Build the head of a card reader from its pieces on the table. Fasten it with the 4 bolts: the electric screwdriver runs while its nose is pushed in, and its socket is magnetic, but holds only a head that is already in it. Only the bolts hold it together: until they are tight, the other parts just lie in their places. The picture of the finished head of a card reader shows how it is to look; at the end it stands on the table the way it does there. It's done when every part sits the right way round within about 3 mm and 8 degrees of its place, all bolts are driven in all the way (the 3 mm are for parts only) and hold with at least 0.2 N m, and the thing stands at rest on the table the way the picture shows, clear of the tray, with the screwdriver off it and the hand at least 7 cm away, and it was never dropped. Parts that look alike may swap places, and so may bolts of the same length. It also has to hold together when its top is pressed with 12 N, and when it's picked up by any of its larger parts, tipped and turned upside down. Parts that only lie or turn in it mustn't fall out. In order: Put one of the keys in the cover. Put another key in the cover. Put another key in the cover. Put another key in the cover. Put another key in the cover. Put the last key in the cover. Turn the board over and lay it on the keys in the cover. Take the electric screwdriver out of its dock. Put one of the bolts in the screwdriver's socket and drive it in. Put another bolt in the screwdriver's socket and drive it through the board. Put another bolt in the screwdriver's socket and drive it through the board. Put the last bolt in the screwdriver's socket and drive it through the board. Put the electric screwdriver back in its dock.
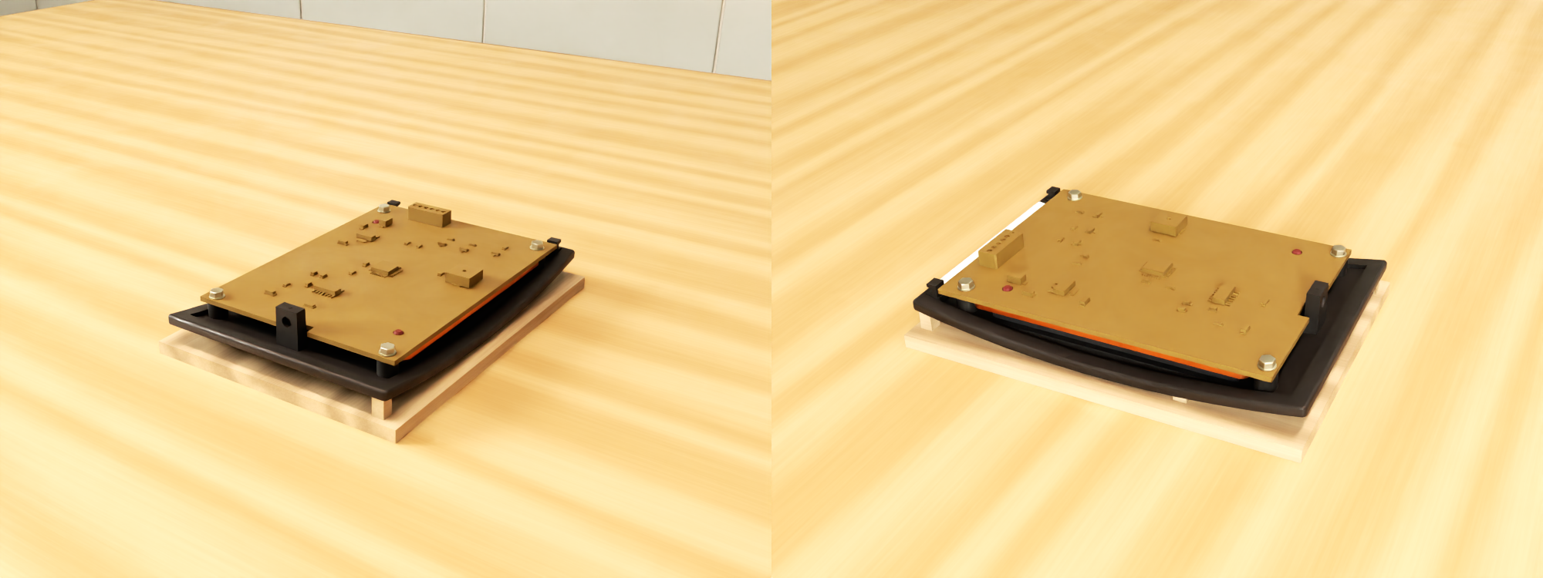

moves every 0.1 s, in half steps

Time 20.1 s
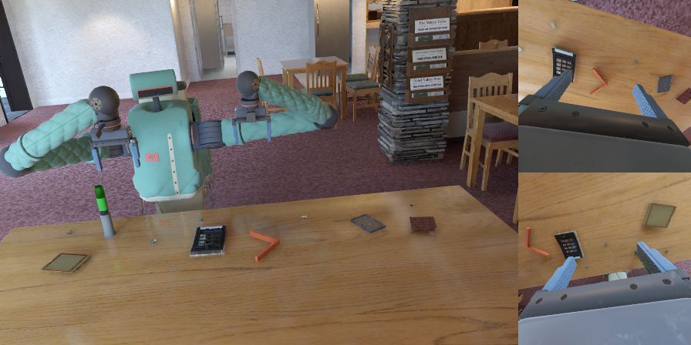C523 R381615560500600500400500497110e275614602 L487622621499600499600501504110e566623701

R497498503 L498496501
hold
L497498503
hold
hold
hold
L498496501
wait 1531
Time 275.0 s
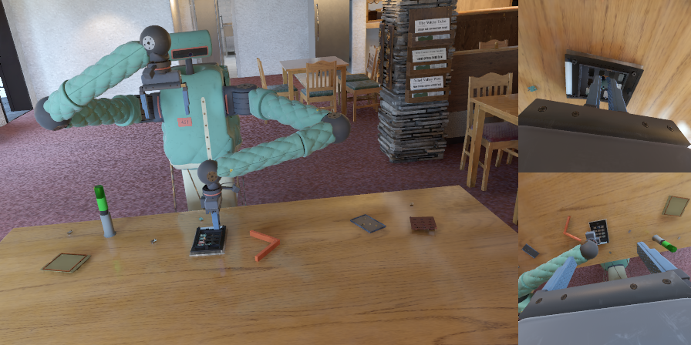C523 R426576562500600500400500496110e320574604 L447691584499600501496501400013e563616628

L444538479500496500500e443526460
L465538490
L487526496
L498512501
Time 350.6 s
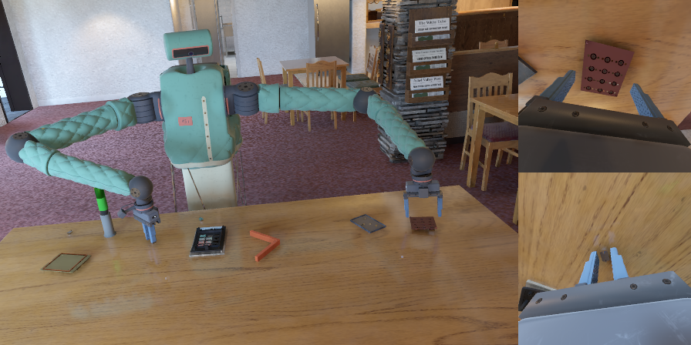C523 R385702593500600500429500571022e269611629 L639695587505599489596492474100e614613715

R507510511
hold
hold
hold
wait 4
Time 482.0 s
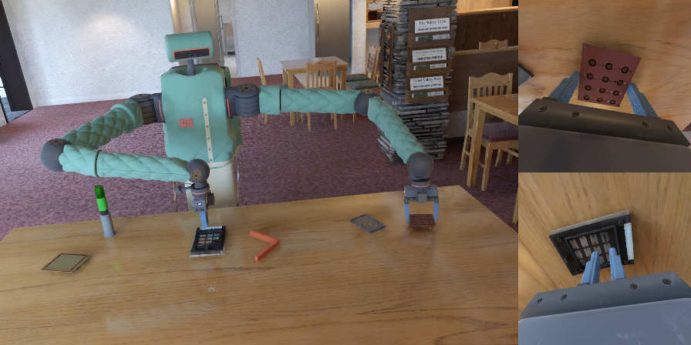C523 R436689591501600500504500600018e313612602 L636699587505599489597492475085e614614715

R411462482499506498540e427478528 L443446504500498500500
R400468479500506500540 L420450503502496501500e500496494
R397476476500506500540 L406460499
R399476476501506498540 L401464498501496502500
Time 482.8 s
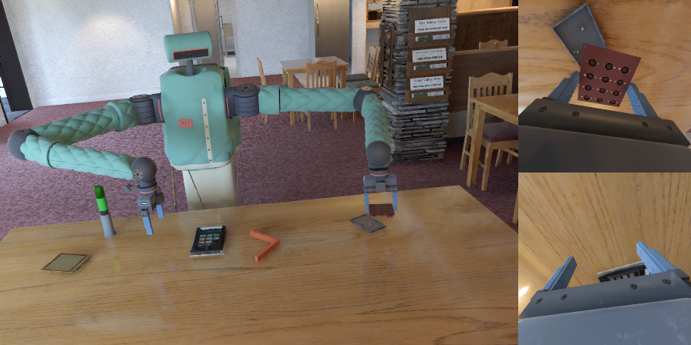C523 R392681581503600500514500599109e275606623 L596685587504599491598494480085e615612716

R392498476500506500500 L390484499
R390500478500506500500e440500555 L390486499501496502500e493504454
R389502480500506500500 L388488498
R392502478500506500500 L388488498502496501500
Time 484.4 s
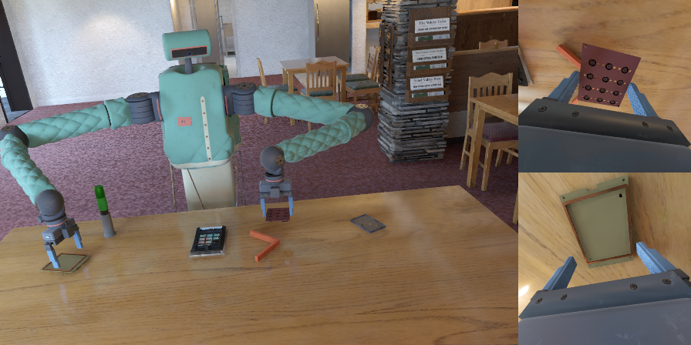C523 R318696564505600500530498596109e242611663 L505682586502600496599498490085e599621671

L391500501501496502500e446520413
Re505502489 L391504501501496502500
L393504502
L397504503502498501500
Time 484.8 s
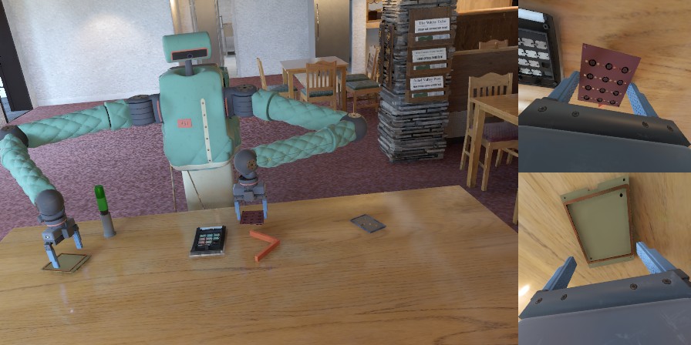C523 R318696564505600500530499596109e242611663 L479683585501600497600499493085e588625654

L395508502502496501500e430520421
L396510500501496502500
L396512500501496502500
L398516501e420524431
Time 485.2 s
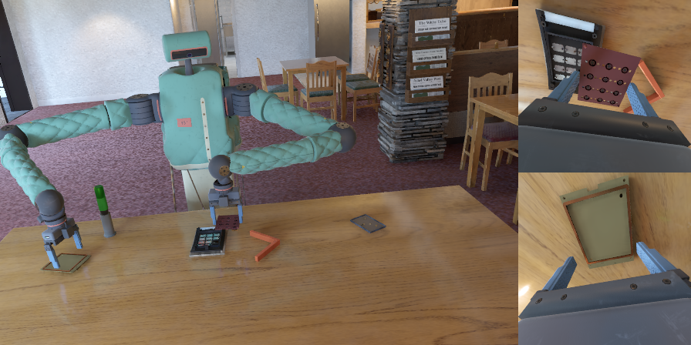C523 R318696564505600500530499596109e242610663 L456686585500600499600500496085e573629639

L402520500499498502500
R501496502 L416526500499496502500
L441532503
L465532504
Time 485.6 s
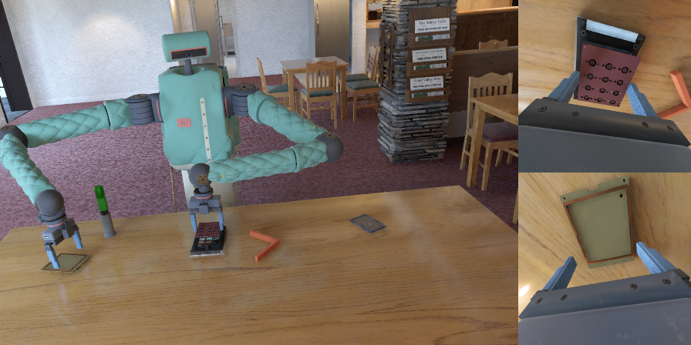C523 R318697564505600500530499596109e242610663 L441692585500600499600500498085e560634629

L487526502
L498516501
L502508501
hold
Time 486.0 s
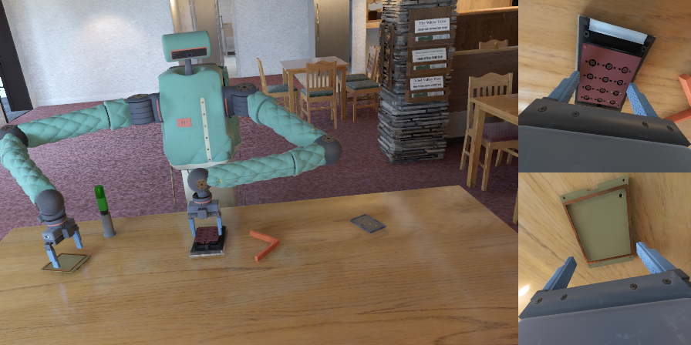C523 R318696564505600500530499596109e242610663 L439696585499600499600501498085e558637628

hold
hold
R501496502 L501496502
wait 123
L502500501
L502502501
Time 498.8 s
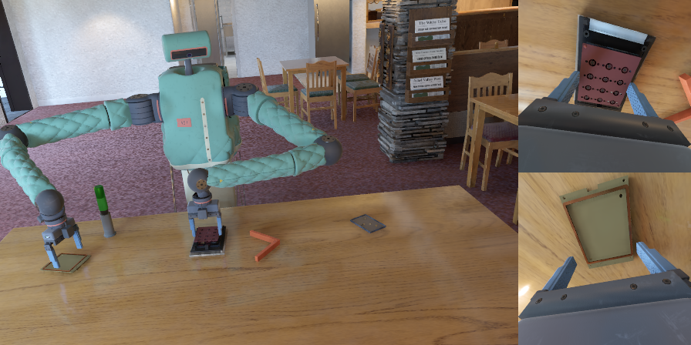C523 R318696564505600500530499596109e242610663 L439696585499600499600501498085e558637628

L504506501501498498500
L504506501e492500493
L504504501
L502502499
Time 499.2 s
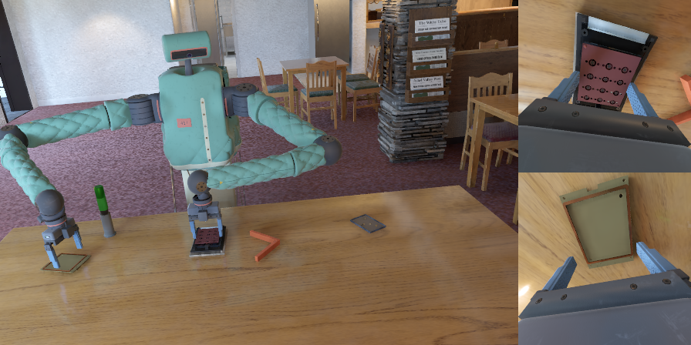C523 R318696564505600500530499596109e242610663 L439698585500600499600500499085e558637628

L502500501
hold
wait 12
L501498502
L503502503
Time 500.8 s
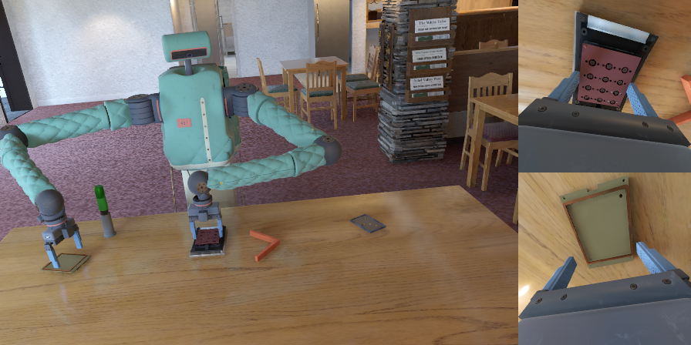C523 R318696564505600500530499596109e242610663 L439699584500600499600500499085e558637628

L504504501
L502502501
L501500502
L501500502
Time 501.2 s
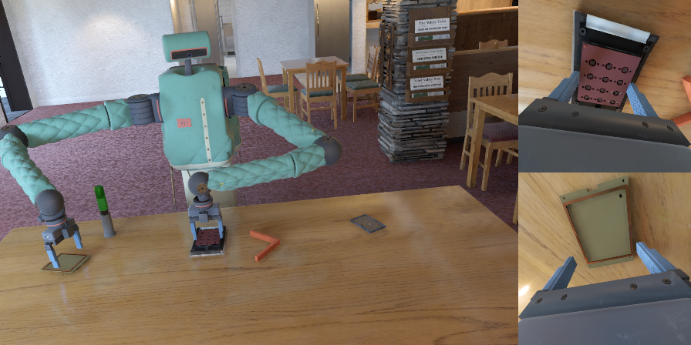C523 R318696564505600500530499596109e242610663 L439700584500600499600500499085e558637628

hold
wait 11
L502500501501500498514
L502500501501500498503
hold
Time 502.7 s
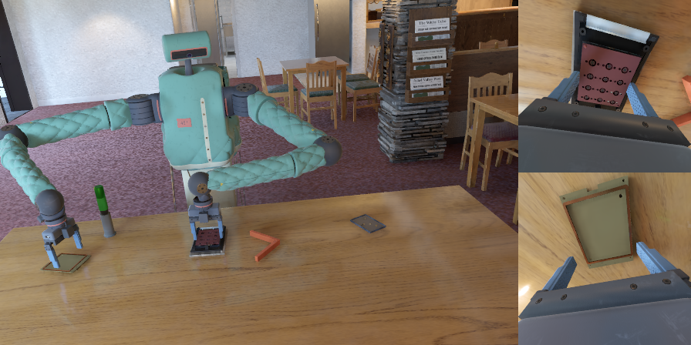C523 R318696564505600500530499596109e242610663 L440700584500600500600500499086e558637628

hold
L501494502
L501486502
L502476501
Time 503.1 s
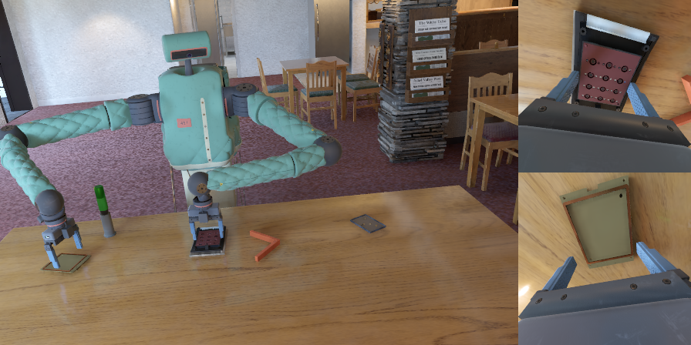C523 R318696564505600500530499596109e242610663 L439699584501600500600499499088e558637628

L501468502
L501466502
L501472502
L501482502
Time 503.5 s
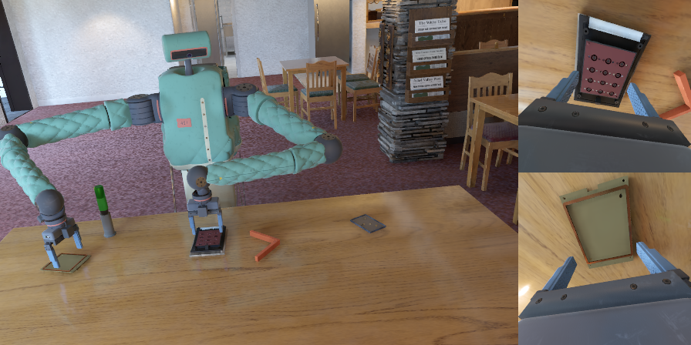C523 R318696564505600500530499596109e242610663 L440693584501600500600499499088e558635627

hold
hold
hold
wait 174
R501498502
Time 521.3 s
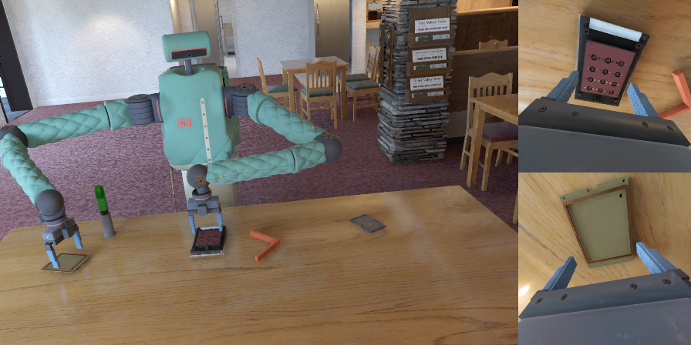C523 R318696564505600500530499596109e242610663 L440692584501600500600499499088e558634627

R503506503
R503514505
R504522507
R504524507499500502500
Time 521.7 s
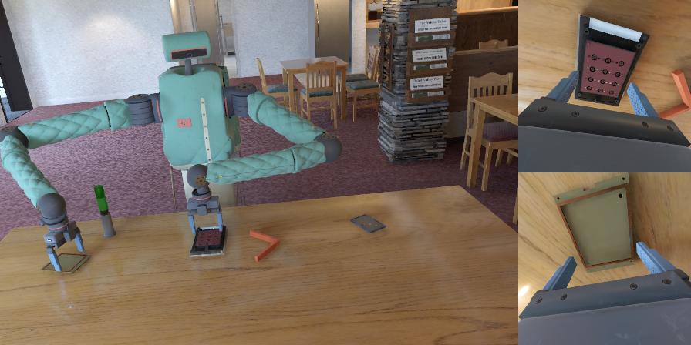C523 R319700565505600500530499596109e242611662 L440692584501600500600499499088e558634627

R503518503
R504508501
R503502503
hold
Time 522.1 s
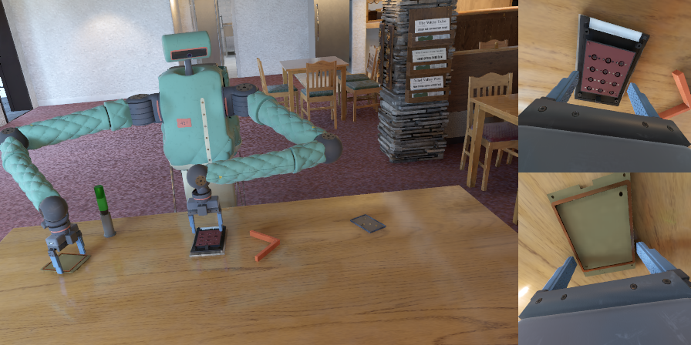C523 R319703565504600500530499596109e242612662 L440692584501600500600499499088e558634627

hold
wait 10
R502498501
R502502501500500500495
hold
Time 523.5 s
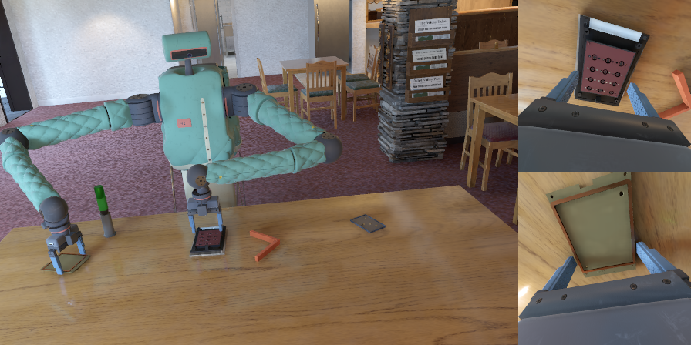C523 R319704565504600500530499596104e242613662 L440692584501600500600499499088e558634627

hold
R501496502500500500495
hold
R502496501500500500495
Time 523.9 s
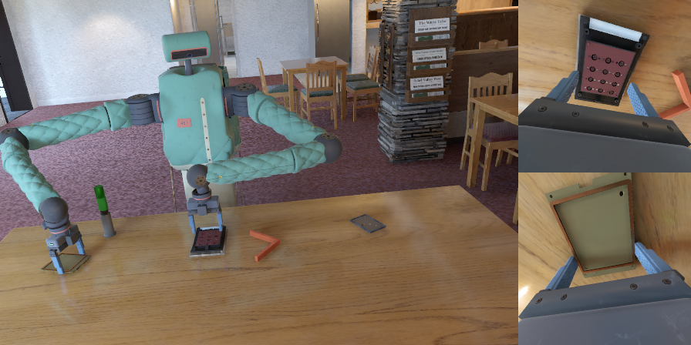C523 R319704565504600500530499596102e242613662 L440692584501600500600499499088e558634627

hold
hold
R501496502
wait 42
L501496502499500502500
R501490502 L499486502498504508500
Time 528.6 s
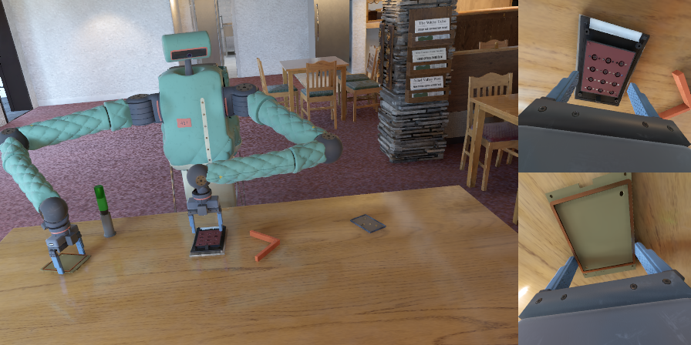C523 R319704565504600500530499596102e242613661 L439692585500600500600500499088e558634627

R504482501 L499472502497512518521
R516464503499502496500 L498448501496522534500
R534446506500502487500 L495422503493530550500e557504546
R557434506502502478500e504492493 L494404500489536559500
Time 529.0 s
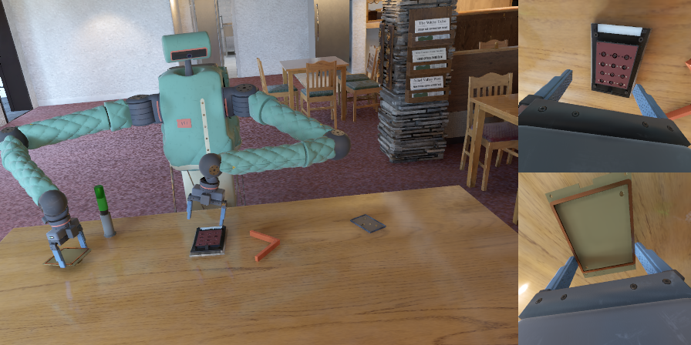C523 R324696566510599500530497595102e242612662 L438680585472596498594527480109e567634635

R573430507502504471500 L494396498483538564500e560518564
R586426507501504467500e508494486 L494390498476536566500
R590432512503504463500 L496398501474534565500
R593426511504504464500 L497390497470530566500
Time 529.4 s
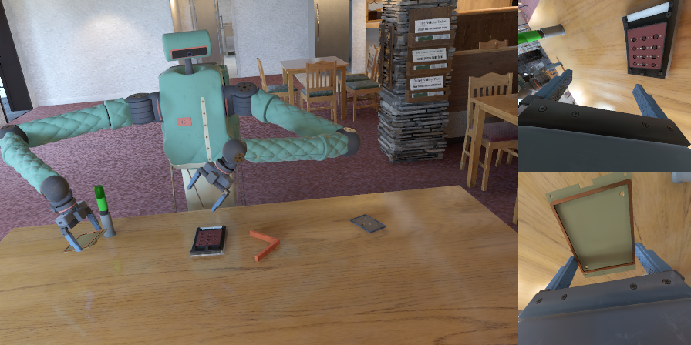C523 R342681567534594501531488594102e242610662 L437657584431572496564559451109e580637649

R592430515504504464500 L498394499468528566500
R592426513503504463500e510502480 L500390500464524566500
R592428513503504463500 L500392500460518565500e499582537
R592428513504502464500 L502394501460514563500
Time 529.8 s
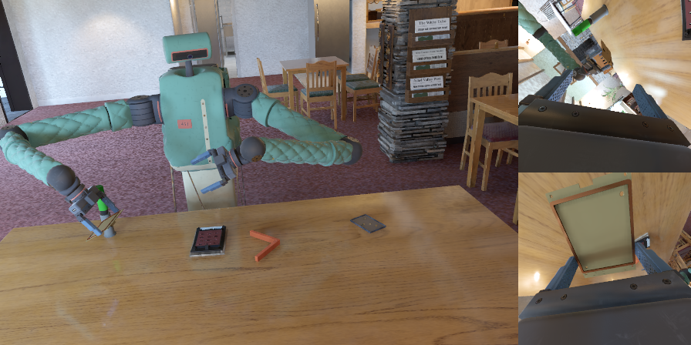C523 R361666570558582502529477593102e243610661 L437634584405532495525562426109e584651659

R592426513504502464500 L504390501461510561500
R592432513504504464500 L503418503469506549500
R592432513504504464500 L504444501478502533500
R592430513504502464500 L501468502488500519500
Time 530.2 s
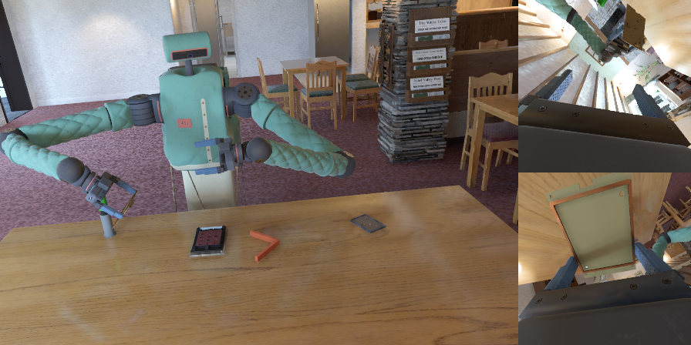C523 R381651572577564503524467591102e245612656 L438619583400501495505550414109e579667664

R588428513504502466500
R591426517504502464500
R591426517504502464500e528524462
R590424514504502464500 Le495500496
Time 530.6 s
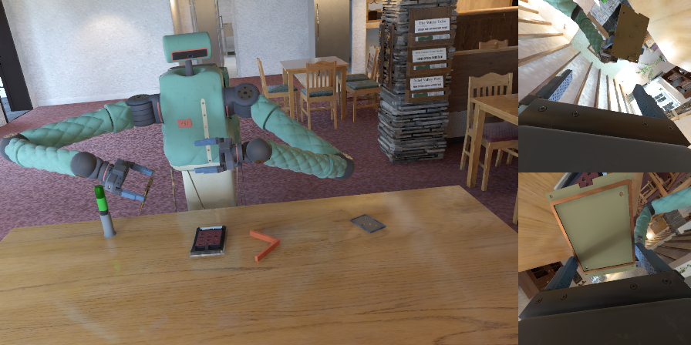C523 R400636575591542504515458590102e250616650 L438619584400499495504550413109e577670664

R586424513504502464500
R587426515506502464500 L501496502
R590430514506502464500
R586428513504502464500
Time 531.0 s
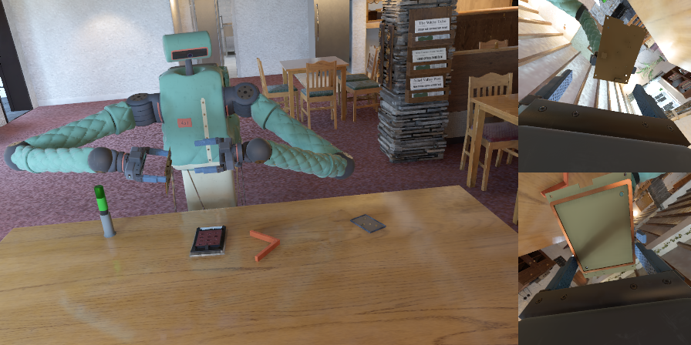C523 R419621577598517504505452588102e257623642 L438619584400499495504550413109e578669664

R578432513504500466500
R559446511504500474500
R538464507503500484500
R517480505503500490500
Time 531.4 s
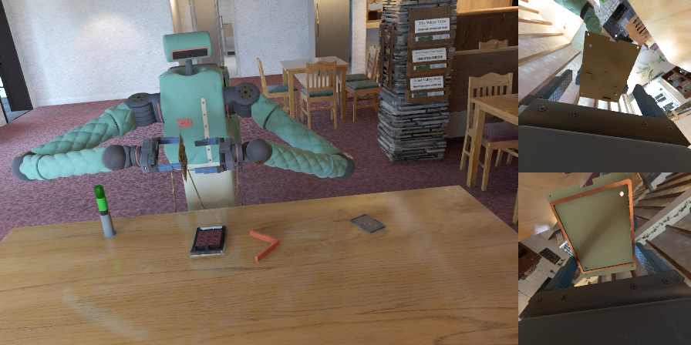C523 R430611578600501504497449586102e265632635 L438619583400499495504550413109e578669664

R505492506501500496500
hold
R499498502
hold
hold
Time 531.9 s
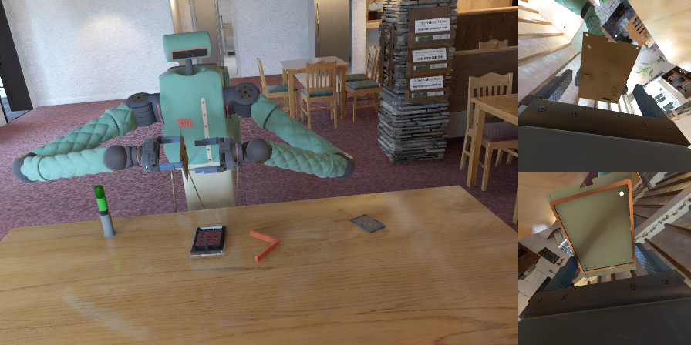C523 R430611578600500504496449586102e266633635 L438619584400499495504550413109e578669664

hold
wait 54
L496498501
L489498501
L481496501
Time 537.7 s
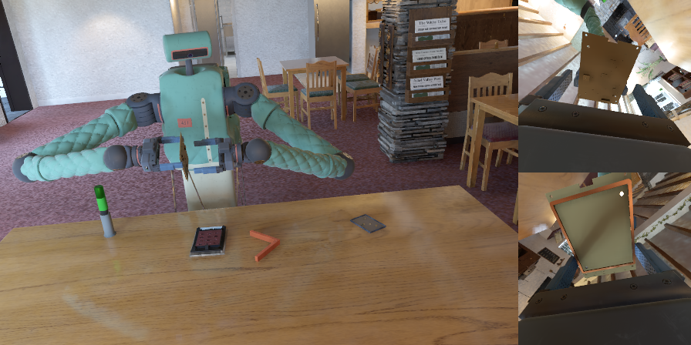C523 R430611578600500504496449586102e266633635 L437619583400499495504550413109e577669663

L471494500
L466496501501500498500
L470496502502502499500
L479496502
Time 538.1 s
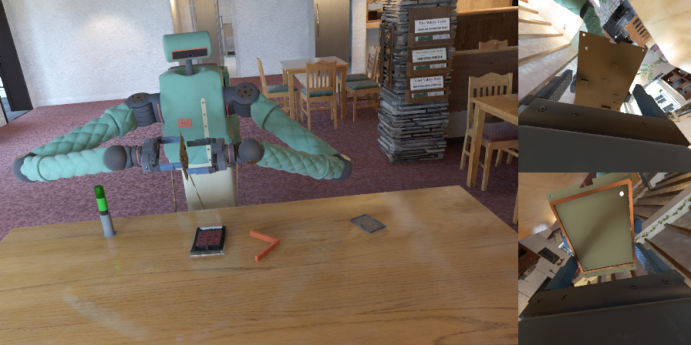C523 R430611578600500504496449586102e266633635 L431618583400500496503551414109e574669659

L489496501
L496496501
hold
hold
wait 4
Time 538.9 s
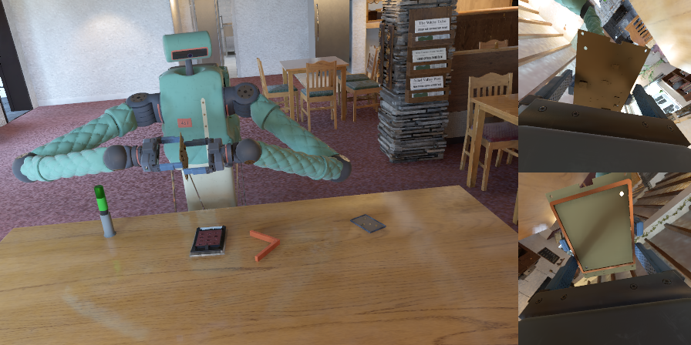C523 R430611578600500504496449586102e266633635 L429618583400500496503551414109e573669658

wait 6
L499498504
L497498503
L495498503500500500495
hold
hold
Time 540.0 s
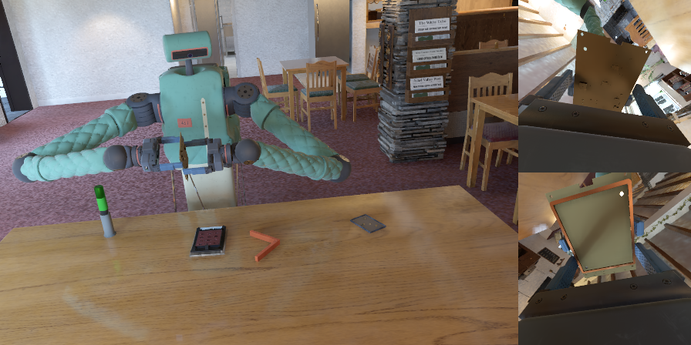C523 R430611578600500504496449586102e266633635 L429618583400500496503551414104e572669657

L499498502500500500495
hold
hold
L499496502500500500495
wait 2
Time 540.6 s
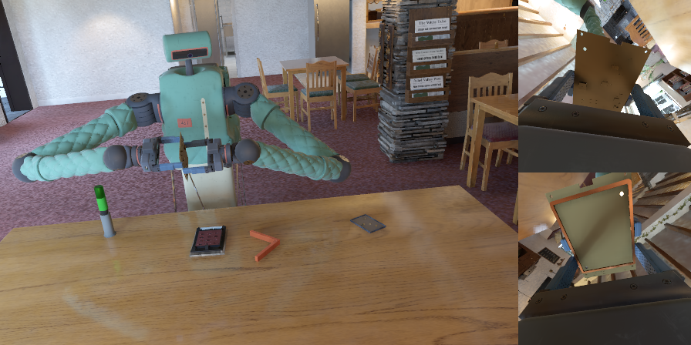C523 R430611578600500504496449586102e266633635 L429618583400500496503551414102e572669657

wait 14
R501496502498500499514
hold
hold
hold
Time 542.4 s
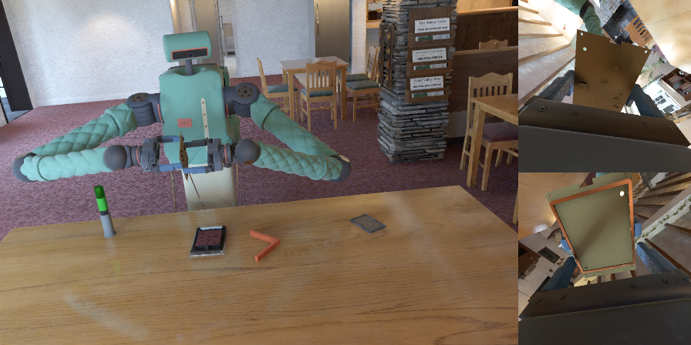C523 R430611578600500504497450586110e266633635 L429618583400500496503551414102e572669657

R499498504
R493498502 L505498504
R483498501 L512498503e503502503
R462496503499500502500 L522502504495500496500
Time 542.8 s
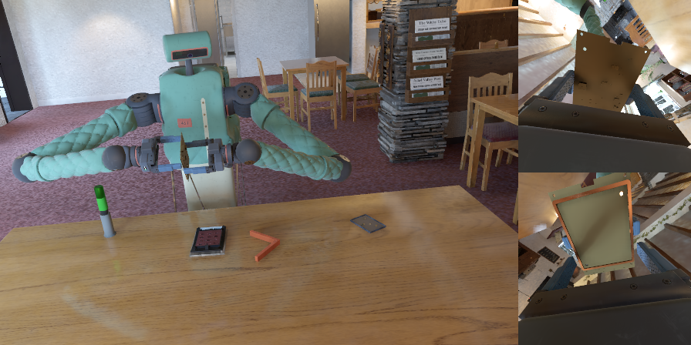C523 R428611578600500504496450586110e265633636 L430619583400500496503551414102e573669658

R442496506501500504500 L530508505488500492500
R422498517500500515500 L530524505476502482500
R412502528498500529495 L521542506463504470500
R403504538498500541500e436402562 L513554506453508463500e512470493
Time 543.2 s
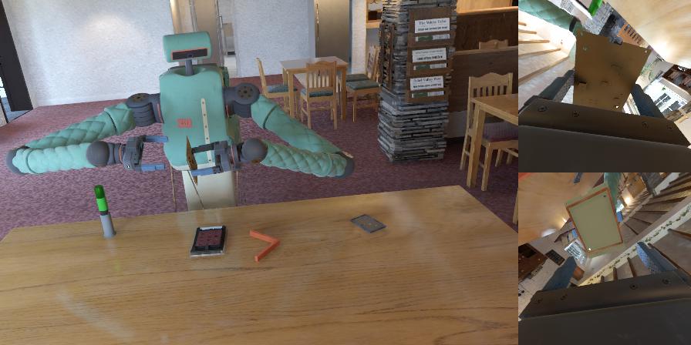C523 R413611581599511504502450587110e254625647 L435624583401512497507535406102e577666661

R400510548498498549500 L509564505448512457500
R397514551499498552500 L510566503447516455500
R398518549499500554500 L510566503449520456500
R396518548496500555500 L510566503449526456500
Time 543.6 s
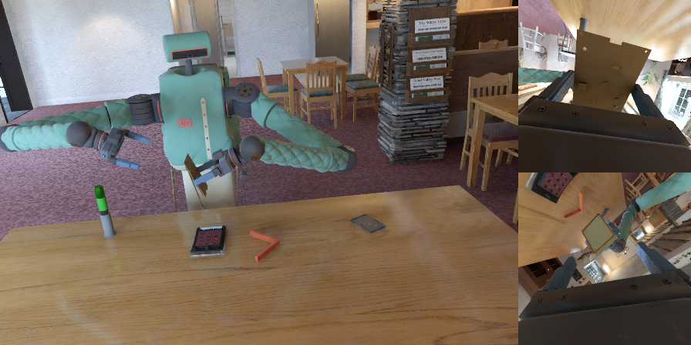C523 R394614590591541504517454587110e241607663 L437637584407538497503499400102e579659659

R398520547497498553500 L508564502452528457500
R398522547499498554495e478466546 L507562504455532455500e487472467
R399524545499500554500 L507560506459534456500
R397530547498500556495 L509562505461540457500
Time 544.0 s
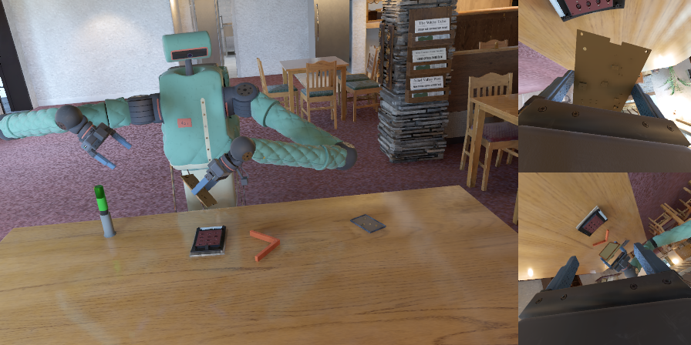C523 R369620601565576502535468588100e235600677 L438653584426568498471465411102e578654653

R400538548499498554500 L507562504464542458500
R403548544499498554495 L508562502467546457500
R407558539499500554500 L507560504471546456500
R418570532499500554495e498500508 L507560504473550457500
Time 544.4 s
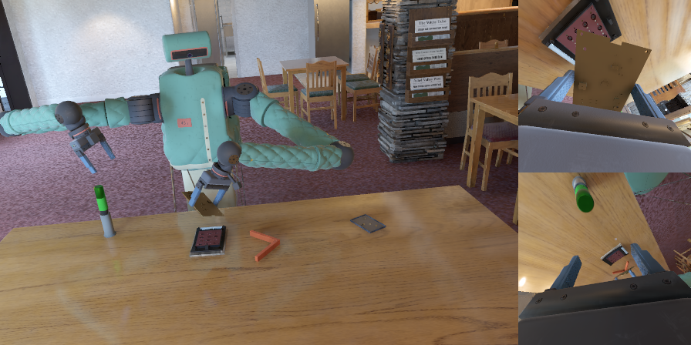C523 R347631610532595501545484588090e231600686 L439667584451587499432461437102e572650645

R434576526500498550500 L505562504477552458500e462480453
R459566519499498539495 L505562504483552459500
R477550514500498529500 L505562504487554459500
R491526508499500516495 L503560503491552460500
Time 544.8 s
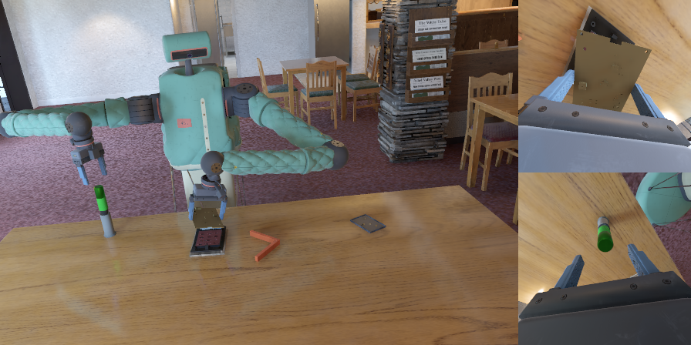C523 R337645614504600500547498588080e231600686 L440682584480598500405481475102e564646636

R499508504 L501554502496546465500
R501498502499500502495 L501546502497532476500
R503496503 L501538504498518487500
R505496504500498500496 L501528502
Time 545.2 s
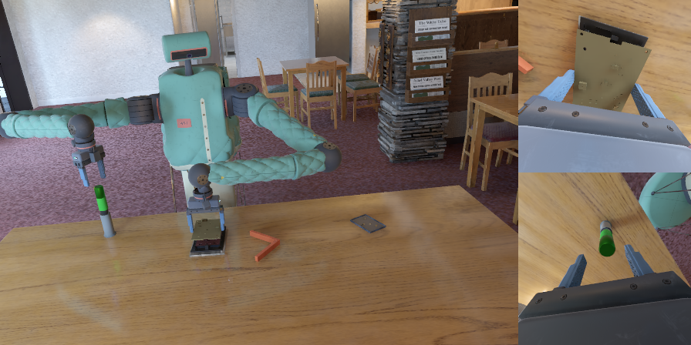C523 R336647614501600500547500588070e232601685 L440693584499600500400499501102e558645631

L502516501
L502506501500500500500
hold
hold
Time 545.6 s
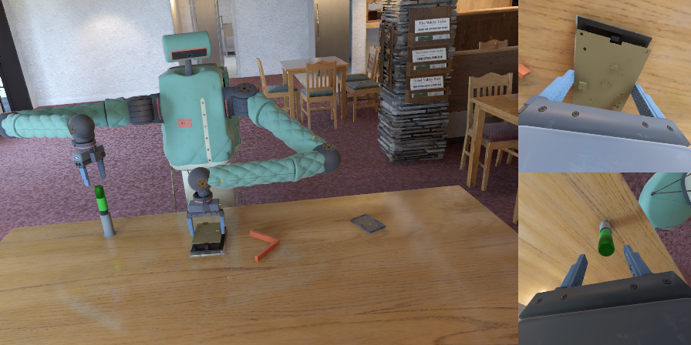C523 R336647614501600500547500589066e232601685 L440695584500600500400500501102e557646631

hold
hold
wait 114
L501498502
L501502502
